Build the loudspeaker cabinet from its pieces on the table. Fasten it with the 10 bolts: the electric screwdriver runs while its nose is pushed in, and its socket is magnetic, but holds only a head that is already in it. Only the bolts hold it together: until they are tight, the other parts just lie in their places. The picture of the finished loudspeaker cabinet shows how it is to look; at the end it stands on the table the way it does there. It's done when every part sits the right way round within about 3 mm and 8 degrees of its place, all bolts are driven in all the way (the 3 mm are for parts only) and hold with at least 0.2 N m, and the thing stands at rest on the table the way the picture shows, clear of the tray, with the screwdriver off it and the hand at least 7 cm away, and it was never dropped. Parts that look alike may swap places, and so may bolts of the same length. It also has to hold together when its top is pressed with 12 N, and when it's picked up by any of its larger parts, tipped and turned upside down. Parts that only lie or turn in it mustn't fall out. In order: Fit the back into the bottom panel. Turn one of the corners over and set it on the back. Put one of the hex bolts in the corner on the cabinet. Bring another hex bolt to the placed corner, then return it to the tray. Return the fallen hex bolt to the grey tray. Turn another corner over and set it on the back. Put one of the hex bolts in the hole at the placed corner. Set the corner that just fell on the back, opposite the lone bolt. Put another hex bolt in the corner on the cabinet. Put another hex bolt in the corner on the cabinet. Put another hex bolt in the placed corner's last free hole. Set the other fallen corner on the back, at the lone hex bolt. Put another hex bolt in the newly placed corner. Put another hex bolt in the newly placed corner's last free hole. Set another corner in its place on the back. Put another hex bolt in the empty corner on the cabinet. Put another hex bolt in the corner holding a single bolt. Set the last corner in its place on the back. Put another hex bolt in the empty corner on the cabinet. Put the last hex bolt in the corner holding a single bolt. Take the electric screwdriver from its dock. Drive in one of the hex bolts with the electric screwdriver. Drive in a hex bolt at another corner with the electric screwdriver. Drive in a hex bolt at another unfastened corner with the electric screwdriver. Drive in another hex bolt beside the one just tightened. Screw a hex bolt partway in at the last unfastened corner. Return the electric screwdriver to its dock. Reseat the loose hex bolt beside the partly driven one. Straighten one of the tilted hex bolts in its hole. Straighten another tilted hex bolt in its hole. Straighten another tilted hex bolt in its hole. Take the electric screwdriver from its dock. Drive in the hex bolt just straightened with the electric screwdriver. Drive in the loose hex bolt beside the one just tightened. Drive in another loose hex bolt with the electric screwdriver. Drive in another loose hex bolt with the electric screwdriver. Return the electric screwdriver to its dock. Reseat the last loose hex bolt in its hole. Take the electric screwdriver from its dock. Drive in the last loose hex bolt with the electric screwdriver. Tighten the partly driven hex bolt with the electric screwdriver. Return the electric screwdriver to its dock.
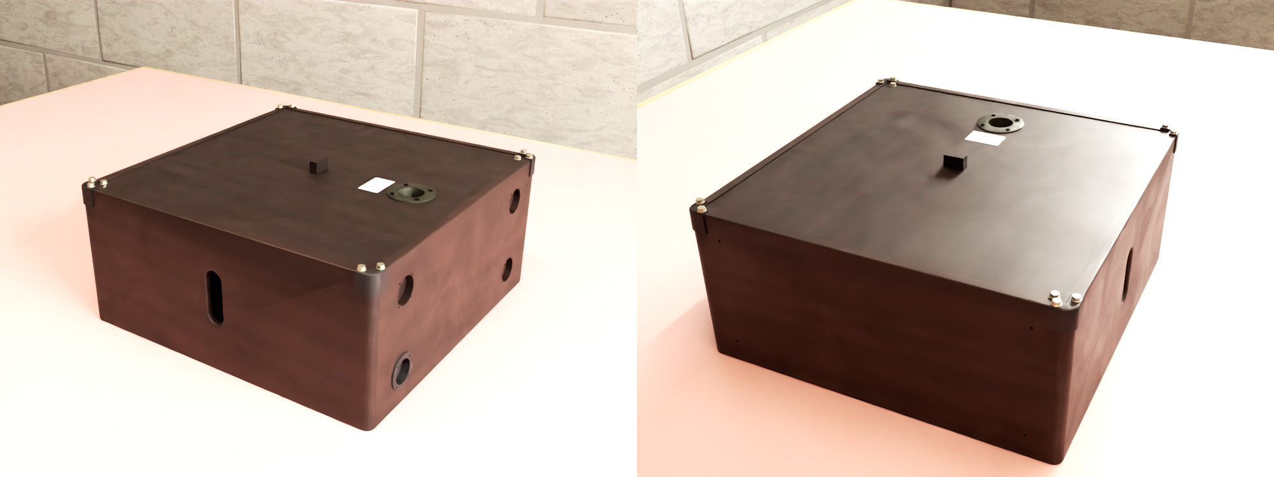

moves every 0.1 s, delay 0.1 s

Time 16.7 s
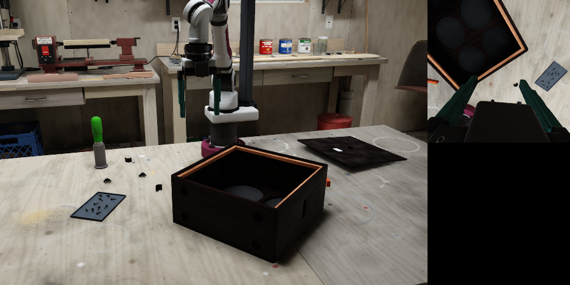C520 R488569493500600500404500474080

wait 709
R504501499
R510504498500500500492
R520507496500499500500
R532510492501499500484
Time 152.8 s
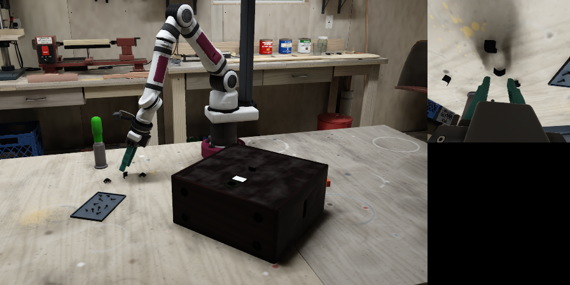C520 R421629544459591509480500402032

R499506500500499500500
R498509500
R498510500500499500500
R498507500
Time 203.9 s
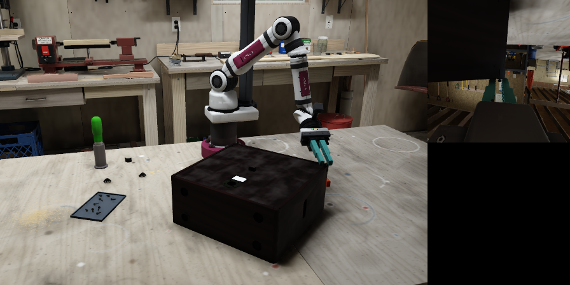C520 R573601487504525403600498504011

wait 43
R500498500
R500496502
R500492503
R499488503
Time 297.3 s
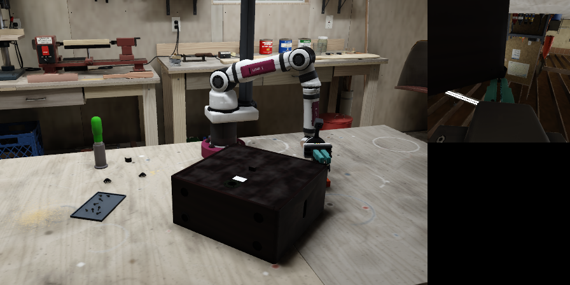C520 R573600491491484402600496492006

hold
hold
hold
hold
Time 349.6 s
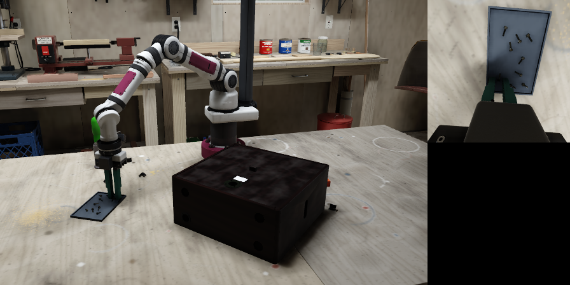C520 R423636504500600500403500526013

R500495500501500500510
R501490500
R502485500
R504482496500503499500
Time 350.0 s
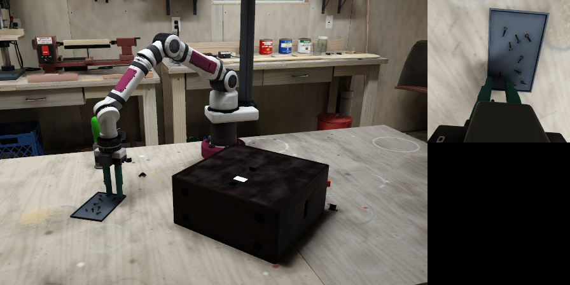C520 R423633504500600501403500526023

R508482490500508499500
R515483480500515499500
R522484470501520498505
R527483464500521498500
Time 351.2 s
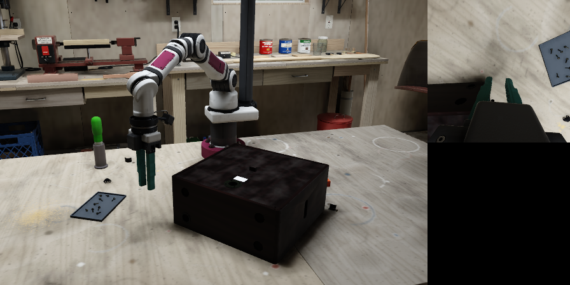C520 R457608467499600494428503569025

R544479475495500501500
R545480477495499501500
R545482479495499501497
R546483481494499501500
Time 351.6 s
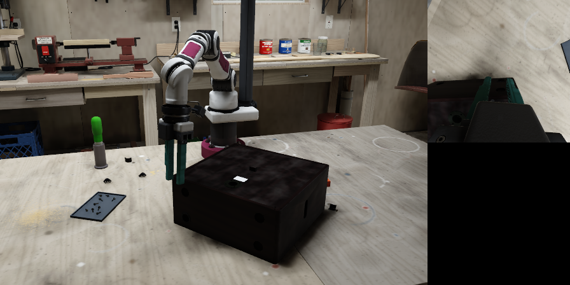C520 R476599456495599488428505569029

R546483483494498500500
R548484486495498500500
R551485488495499500500
R553486491495499499500
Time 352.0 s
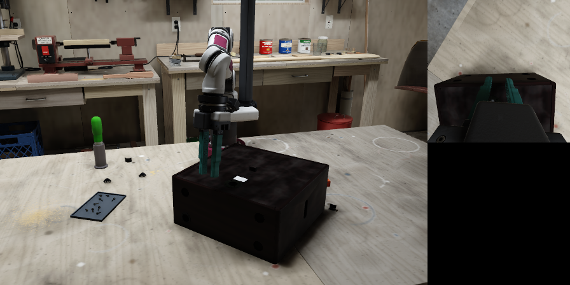C520 R497592449494598480427509567026

R554487493496500499500
R553489494496501498500
R552492496497501497500
R552495498497503497500
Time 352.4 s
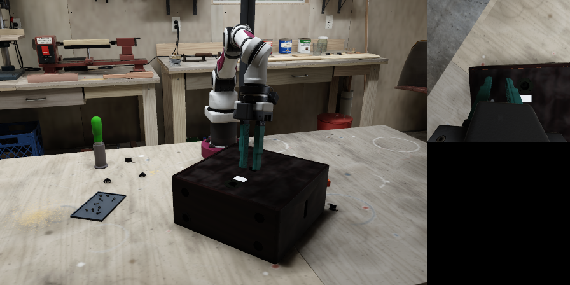C520 R520586447495596474427515567026

R553498501498505496500
R553503504499506496500
R552508507499508496500
R549512512500510495500
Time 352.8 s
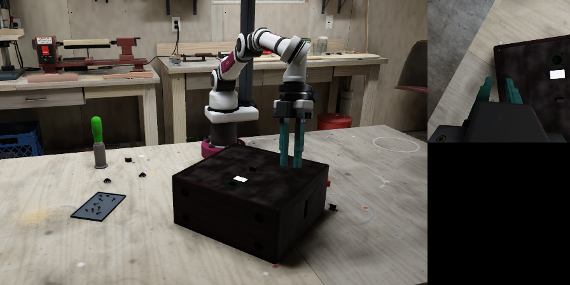C520 R543586448497596472434519572026

R546516516502513494500
R545520519504516494500
R544524522505518495500
R540528525505520495500
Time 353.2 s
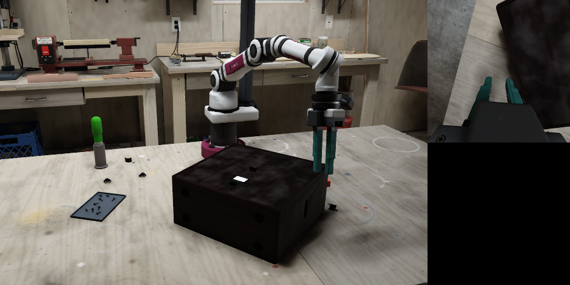C520 R563594455499597476452520586026

R536533528506523496500
R530536529507526497500
R524537529508528498500
R520539530508529499500
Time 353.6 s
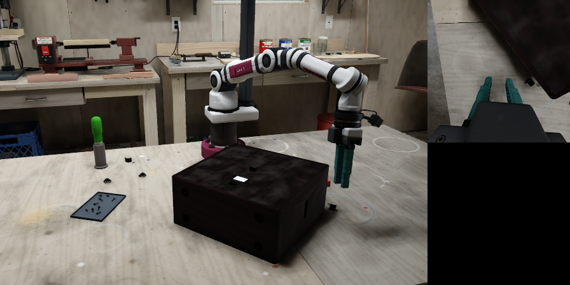C520 R578608467496599486487513598026

R517541531508530501500
R512541530507530502500
R509537526506527502500
R505527520505520502500
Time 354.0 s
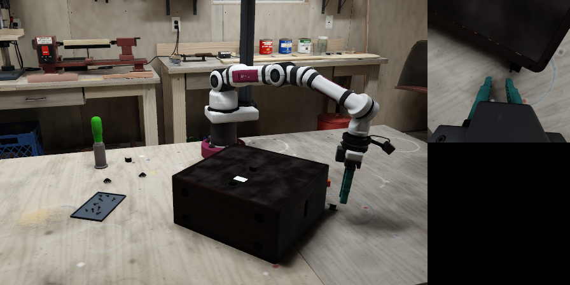C520 R584626481491600500531503595026

R503518514504514502500
R501509507502507501500
hold
hold
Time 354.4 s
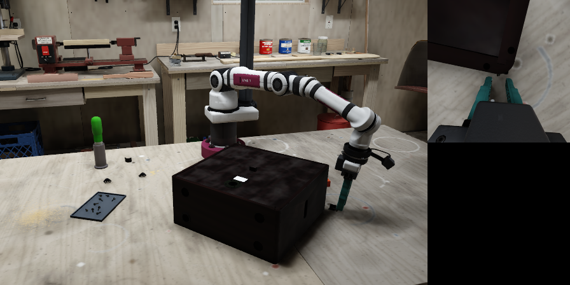C520 R585633486489599506547500588026

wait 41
R500500500500500500494
R500501500
R499502500500500500487
R499503500
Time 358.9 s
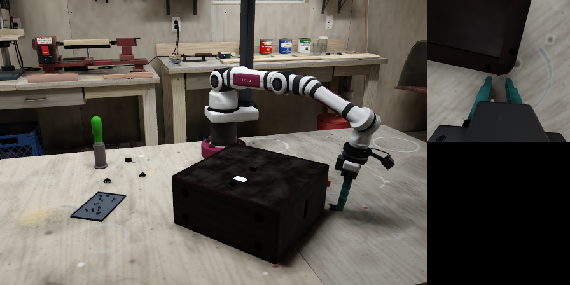C520 R585633486489599506547500588020

R498504500
R498504500
R499504500
R500505500
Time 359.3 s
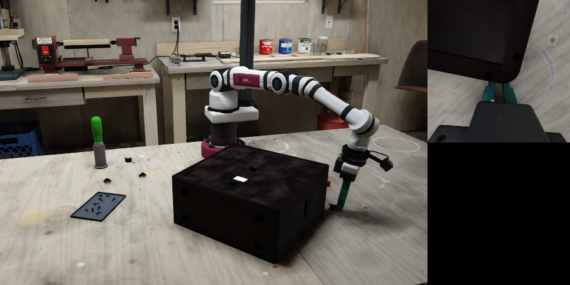C520 R584634486489599506547500588013

R500505500
R499504500
R499504500
R500504500
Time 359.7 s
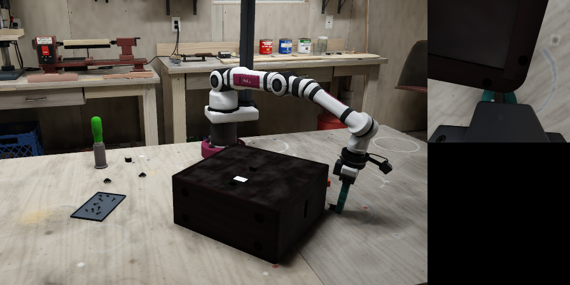C520 R584636486489599506547500588013

hold
R500500500
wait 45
R500500500500500500487
hold
hold
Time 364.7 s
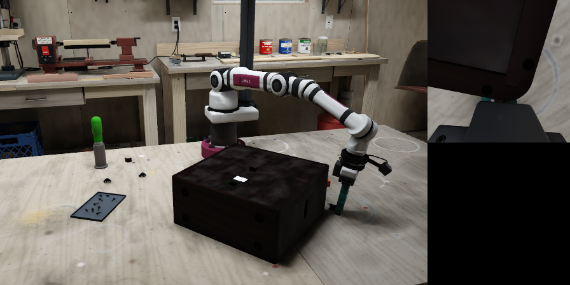C520 R584637486489599506547500588013

hold
hold
hold
hold
hold
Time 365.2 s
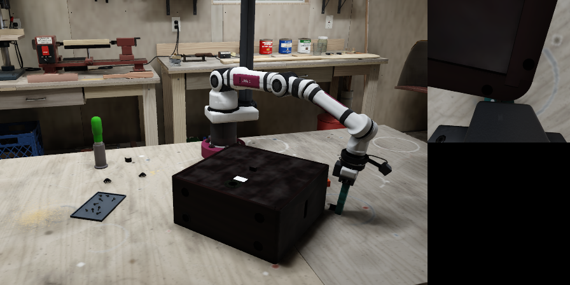C520 R584637486489599506547500588006

hold
hold
hold
R501499500
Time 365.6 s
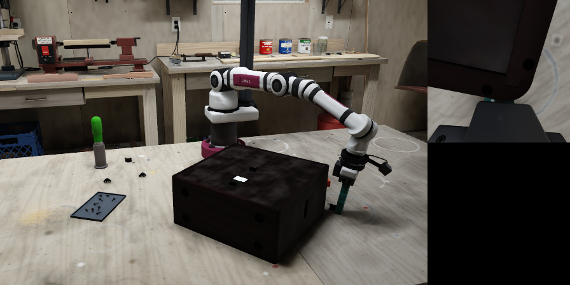C520 R584637486489599506547500588006

hold
R500498500
R501496500
R502495501
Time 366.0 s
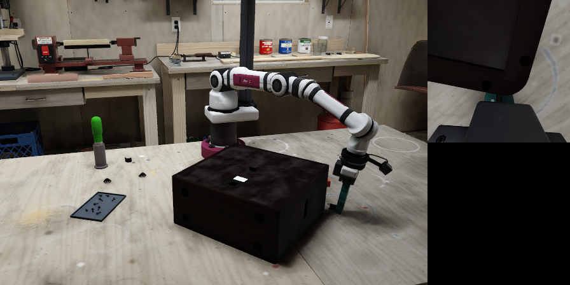C520 R584636486489599506547500588006

R504494502500499500500
R505494504500496500500
R507495507500493500500
R509497512500490500500
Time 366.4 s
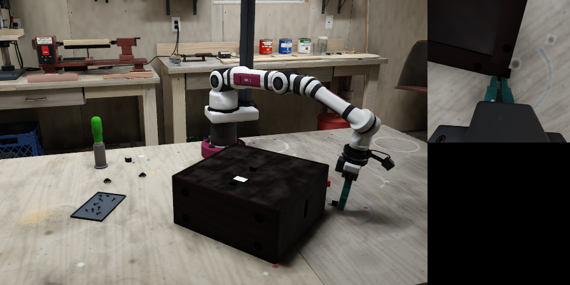C520 R586634487489599506543500590006

R511498517500486500500
R510499518500483500500
R509499518501482500500
R510499518501482500500
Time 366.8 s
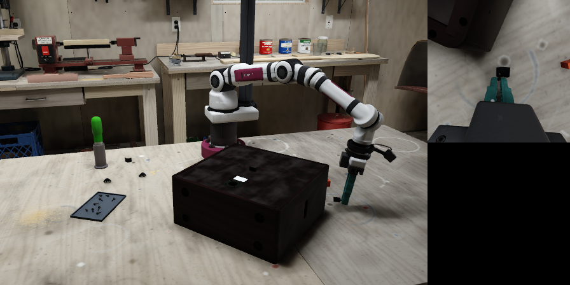C520 R590633494488599503522500597006

R511499519500482500500
R510499518500483500500
R510499518501483500500
R511499518501483500500
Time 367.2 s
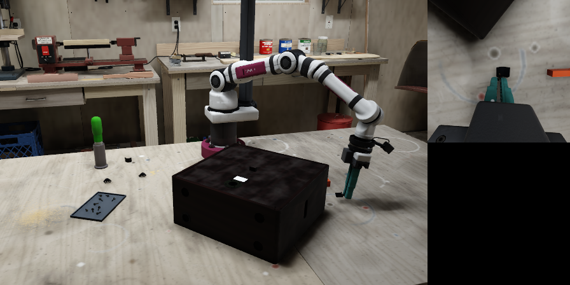C520 R595633502488599499496500600006

R511500518500483500500
R510500517500484500500
R508501515501487500500
R507501511501491500500
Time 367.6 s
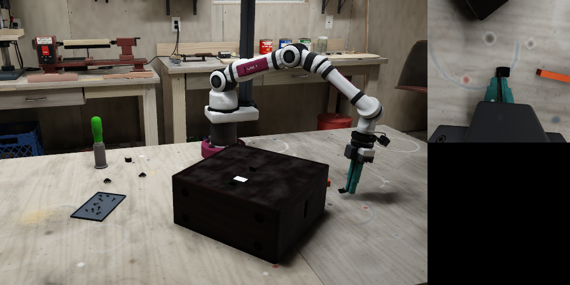C520 R599633509488599496471500596006

R505501508500494500500
R502501504500496500500
hold
R500500500
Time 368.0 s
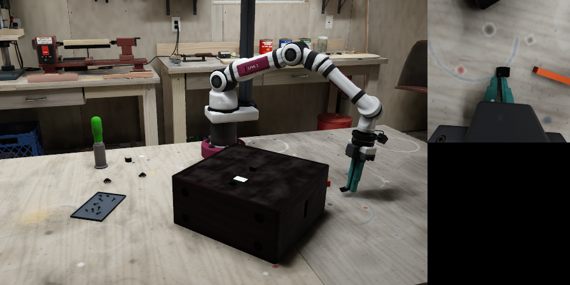C520 R601633512488599496463500593006

hold
hold
hold
hold
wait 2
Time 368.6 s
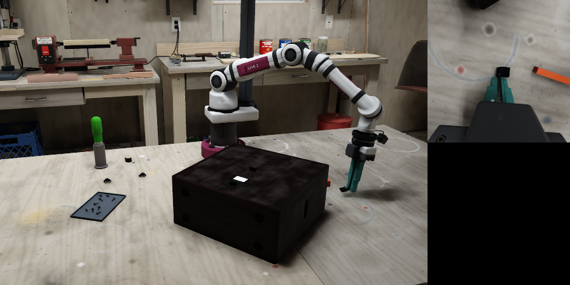C520 R601633512488599496463500593006

hold
hold
hold
hold
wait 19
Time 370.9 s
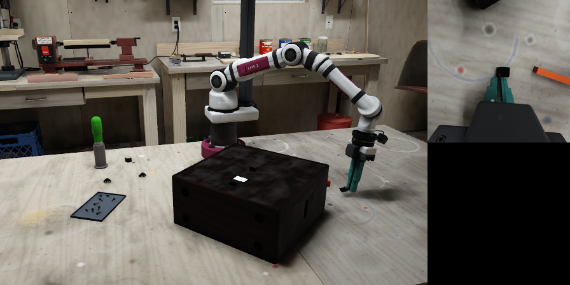C520 R601633512488599496463500593006

hold
hold
hold
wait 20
R500501500
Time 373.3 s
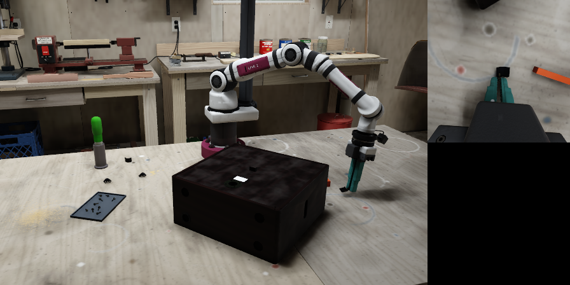C520 R601633512488599496463500593006

R500503499
R500505499500500499500
R500505500501500497500
R500503500502500494500
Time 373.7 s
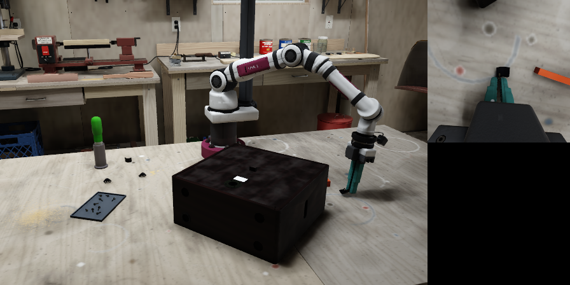C520 R601635512489599496463500593006

R500502500504500490500
R501501500505500488500
R501501500506500487500
R500500501506500487500
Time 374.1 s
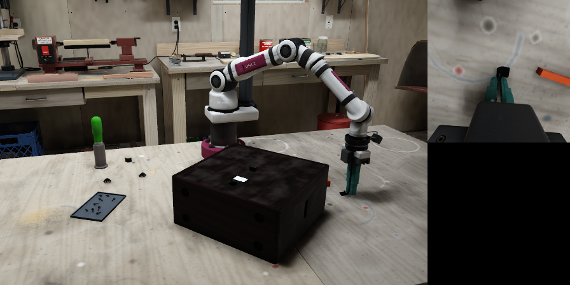C520 R601636512504600502463500593006

R500500501506500487500
R500499500505500487500
R500498500505500487500
R500498500505500487500
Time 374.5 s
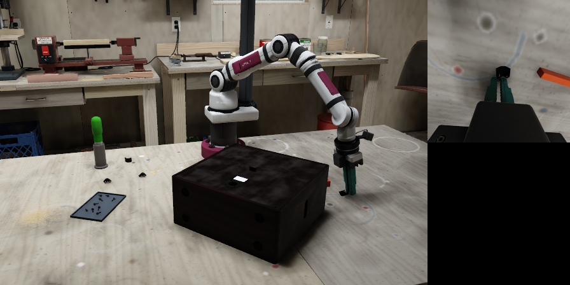C520 R601636512524597510463500593006

R500499500505500487500
R501499500505500489500
R501498500504500491500
R502498501502500494500
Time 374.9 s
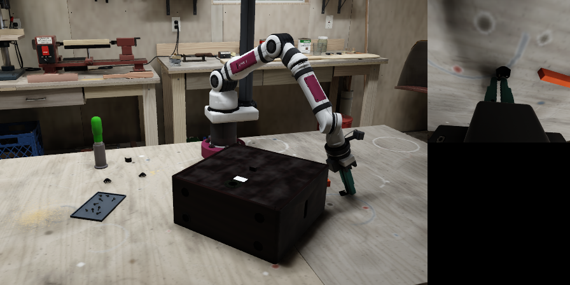C520 R602635512540590516463500593006

R503499502
R504500502
R505500502
R505500503
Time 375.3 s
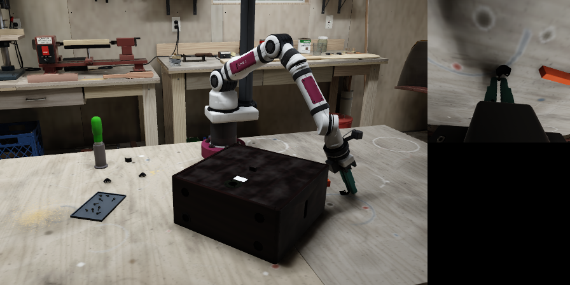C520 R603635513543588517463500593006

R505500503
R505499502
R505497501
R504496501
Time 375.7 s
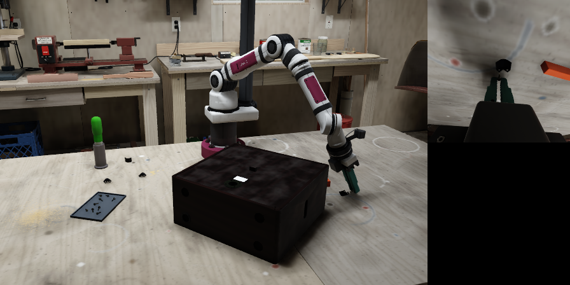C520 R605634514543588517463500593006

R503496501
hold
R501499501
hold
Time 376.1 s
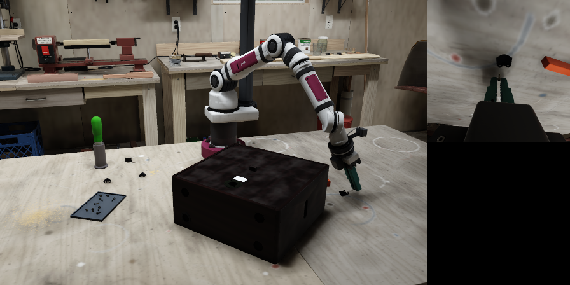C520 R606633514543588517463500593006

hold
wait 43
R500497499
R499493499
R499487500
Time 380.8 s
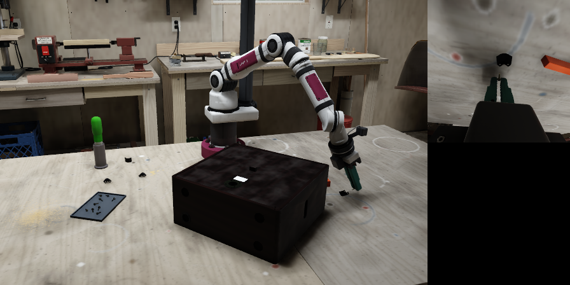C520 R606632514543588517463500593006

R499481500
R498474499500499500500
R495468496499498501500
R491463492498496501500
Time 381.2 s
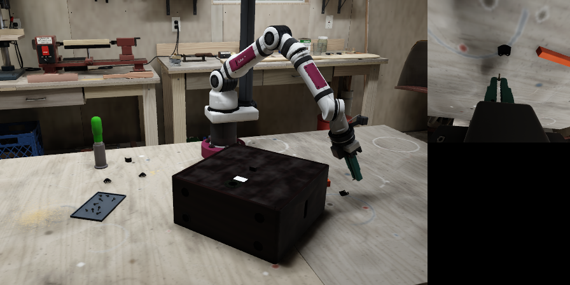C520 R606622514543589517463501593006

R486459488497494501500
R479459483495491502500
R473461479493488503500
R467465476492486503500
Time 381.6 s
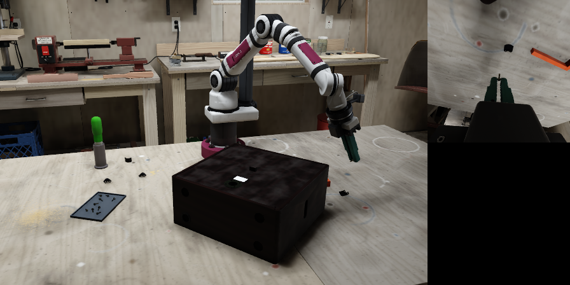C520 R598605508540590515453506588006

R463469475491485504500
R460474475491484504500
R458480475492484505500
R456484476492483505500
